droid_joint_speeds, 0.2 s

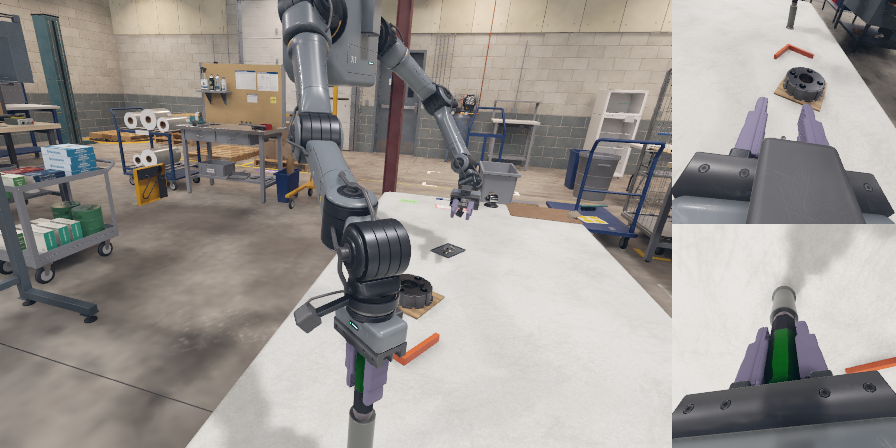R joints 22 27 46 47 -11 -81 -101, 396 -688 162, 0 0 -100, -86 51 0, 28. L joints 45 44 -101 71 -2 50 36, 409 129 187, 1 -96 -28, -100 -1 0, 37. Torso joints 637. Base. Camera 525 -1080 549, -40 85 -34, 90 43 4

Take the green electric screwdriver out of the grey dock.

[0.00, 0.00, 0.01, 0.00, 0.00, 0.00, 0.00, 1.00, 0.00, 0.00, 0.00, 0.00, 0.00, 0.00, 0.00, 0.61, 0.000, 0.000, 0.000, 0.00]
